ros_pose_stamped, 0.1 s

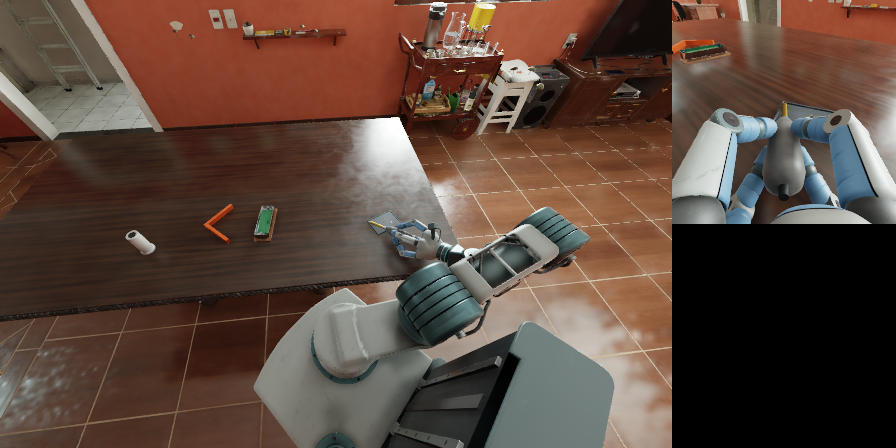R 168 -430 50, 94 -3 -34, -26 -71 -66, 28, tips 0 -24 156, 24 0 157, 0 23 157, -23 0 157. Base. Head -48 53. Camera -10 107 796, 40 -45 -80, -74 -67 0
pose: {position: {x: 0.1683, y: -0.4299, z: 0.0504}, orientation: {x: -0.754, y: 0.319, z: -0.535, w: 0.209}}
gripper: {position: 0.0276}
thumb: {thumb_x: 0.0000, thumb_y: -0.0240, thumb_z: 0.1561}
index: {index_x: 0.0235, index_y: 0.0000, index_z: 0.1565}
middle: {middle_x: 0.0000, middle_y: 0.0225, middle_z: 0.1566}
ring: {ring_x: -0.0231, ring_y: 0.0000, ring_z: 0.1566}
base: {forward: 0.0000, left: 0.0000, turn_left: 0.000}
head: {pan: -0.837, tilt: 0.923}

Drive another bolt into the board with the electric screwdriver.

pose: {position: {x: 0.1609, y: -0.4297, z: 0.0634}, orientation: {x: -0.761, y: 0.321, z: -0.525, w: 0.206}}
gripper: {position: 0.0126}
thumb: {thumb_x: -0.0010, thumb_y: -0.0022, thumb_z: 0.1443}
index: {index_x: -0.0154, index_y: 0.0110, index_z: 0.1296}
middle: {middle_x: -0.0050, middle_y: -0.0179, middle_z: 0.1276}
ring: {ring_x: 0.0180, ring_y: 0.0100, ring_z: 0.1271}
base: {forward: 0.0001, left: 0.0000, turn_left: 0.001}
head: {pan: -0.836, tilt: 0.923}
